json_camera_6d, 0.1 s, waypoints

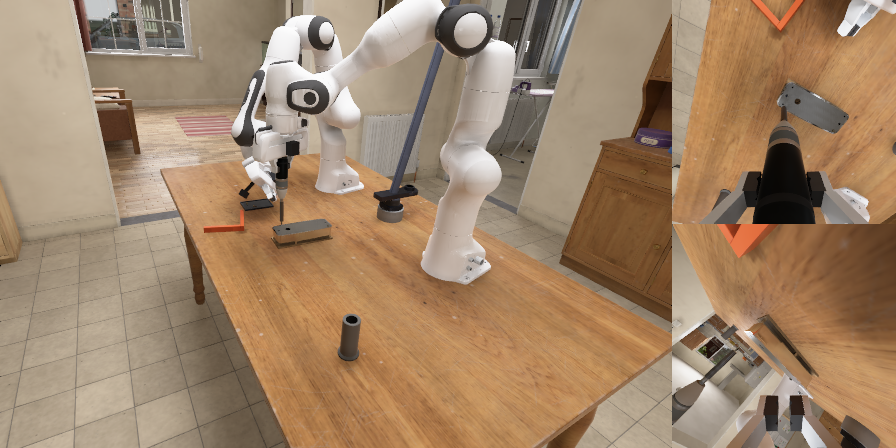R -229 -96 1348, 38 85 -36, 28 27 92, 9. L -159 -169 1111, -7 89 45, 56 -34 75, 37. Camera 630, 6 -89 -45
{"right": {"position": [-0.229, -0.096, 1.348], "rotation": [-0.881, 0.454, 0.132, 0.277, 0.269, 0.923], "gripper": 0.009}, "left": {"position": [-0.159, -0.169, 1.111], "rotation": [-0.823, -0.306, 0.479, 0.564, -0.340, 0.752], "gripper": 0.037}}

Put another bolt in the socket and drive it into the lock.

{"right": {"position": [-0.257, -0.098, 1.376], "rotation": [-0.909, 0.219, -0.354, -0.302, 0.237, 0.923], "gripper": 0.010}, "left": {"position": [-0.159, -0.155, 1.113], "rotation": [-0.830, -0.302, 0.469, 0.554, -0.344, 0.759], "gripper": 0.027}}
